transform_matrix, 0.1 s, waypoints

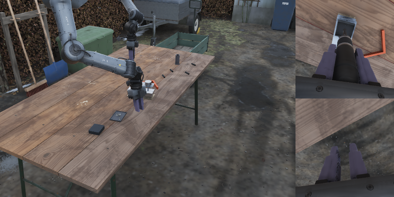R 413 -293 182, 13 -12 -98, 71 71 0, 20. L 339 204 300, 0 0 -100, 17 99 0, 33. Base. Camera 484 -1617 975, -2 88 -48, 100 2 0
right matrix: -0.695 0.708 0.125 0.413 0.698 0.706 -0.121 -0.293 -0.174 0.003 -0.985 0.182; gripper: 0.020
left matrix: -0.986 0.169 0.003 0.339 0.169 0.986 0.002 0.204 -0.002 0.003 -1.000 0.300; gripper: 0.033
base: 0.000 0.000 0.000

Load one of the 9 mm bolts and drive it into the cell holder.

right matrix: -0.692 0.711 0.126 0.413 0.701 0.703 -0.116 -0.293 -0.170 0.008 -0.985 0.182
left matrix: -0.984 0.180 0.009 0.339 0.180 0.984 -0.004 0.204 -0.009 -0.002 -1.000 0.300; gripper: 0.000
base: 0.000 0.000 0.001
